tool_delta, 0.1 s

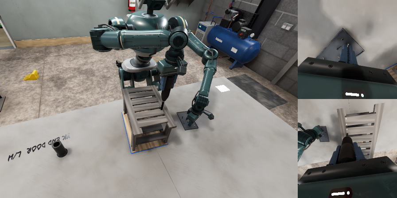R 119 378 488, 0 100 0, -91 0 -42, 37. L 343 718 550, 1 100 0, -70 0 -71, 4. Base. Camera 735, 7 69 72, 99 -10 0

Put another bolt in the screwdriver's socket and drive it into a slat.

R500500504500500500464 L501501500500500500503 B500500500
